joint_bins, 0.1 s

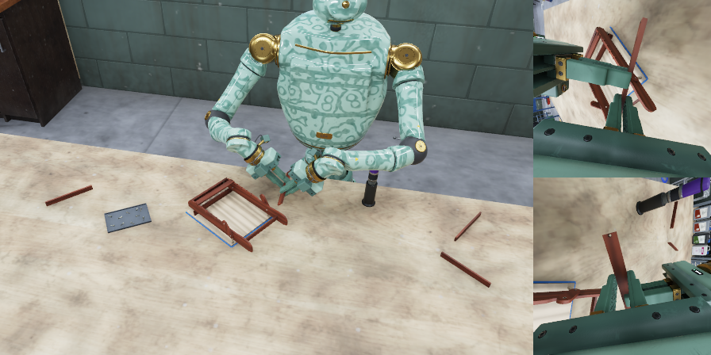R joints 34 31 -28 109 109 -101 74, 442 -95 147, 0 71 -71, 0 71 71, 18. L joints 60 16 -63 89 97 -74 78, 481 -82 145, -1 -70 -71, 0 71 -70, 5. Torso joints 313. Base. Camera 1658 133 1214, -74 -17 -65, -22 97 0

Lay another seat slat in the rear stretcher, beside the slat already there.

128 128 128 128 128 128 128 29 128 128 128 128 128 128 128 83 128 128 128 128
